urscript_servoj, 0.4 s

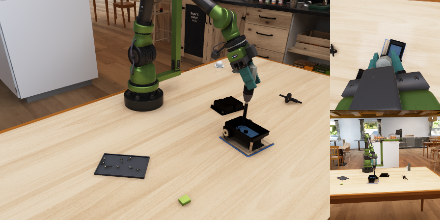R joints -4 6 9 115 -5 32 -15, 441 112 202, 50 16 -85, 31 -95 0, 35. Camera 875 -647 553, -66 58 -48, 66 75 0
servoj([-0.0709, 0.1042, 0.1638, 2.0046, -0.0824, 0.5609, -0.2684])
rq_move(160)

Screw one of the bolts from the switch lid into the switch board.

servoj([-0.0689, 0.1094, 0.1646, 2.0145, -0.0716, 0.5415, -0.2701])
rq_move(254)
